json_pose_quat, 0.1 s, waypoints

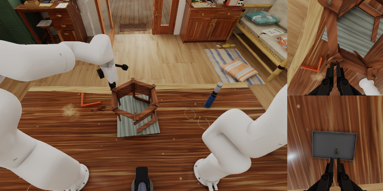R 219 -727 81, -2 20 -98, 99 -15 -5, 8. L 484 156 230, 0 0 -100, -87 -50 0, 6. Camera -83 -3 804, 64 -2 -77, -4 -100 0
{"right": {"position": [0.219, -0.727, 0.081], "rotation": [0.083, -0.756, -0.646, -0.058], "gripper": 0.008}, "left": {"position": [0.484, 0.156, 0.230], "rotation": [0.000, 0.866, -0.499, 0.000], "gripper": 0.006}}

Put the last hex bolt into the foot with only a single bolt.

{"right": {"position": [0.218, -0.732, 0.068], "rotation": [0.069, -0.741, -0.664, -0.072], "gripper": 0.009}, "left": {"rotation": [0.000, 0.866, -0.500, -0.001], "gripper": 0.000}}
